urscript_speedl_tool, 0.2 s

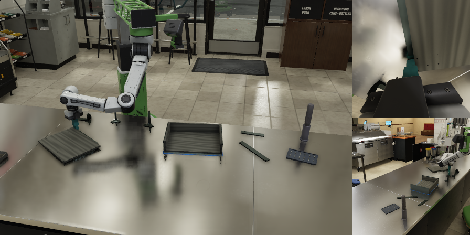R -609 949 1745, 0 100 0, -70 0 -71, 0. Base. Camera 965, 0 45 89, 100 1 0

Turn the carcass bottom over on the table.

speedl(in_tool([-0.012, 0.016, 0.002, 0.00, 0.00, -0.07]), a=5)
rq_move(255)
set_base([0.000, 0.000, 0.00])
